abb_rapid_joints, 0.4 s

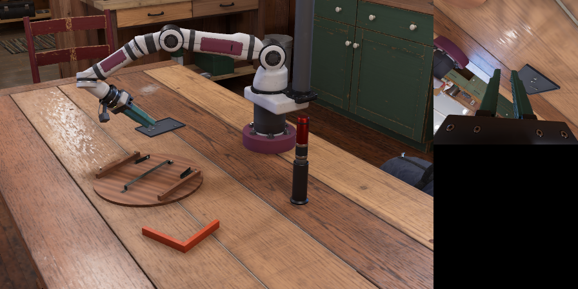R joints 26 73 48 -61 132 76, 322 -214 827, -72 11 -68, 33 -81 -48, 19. Camera 964 1347 1509, -45 -79 -41, -86 50 -2
MoveAbsJ [25.8,72.7,47.9,-61.2,131.6,75.8], vmax, fine, tool0;
g_MoveTo 19.1;

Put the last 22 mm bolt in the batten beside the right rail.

MoveAbsJ [38.3,75.0,41.4,-57.9,133.3,100.2], vmax, fine, tool0;
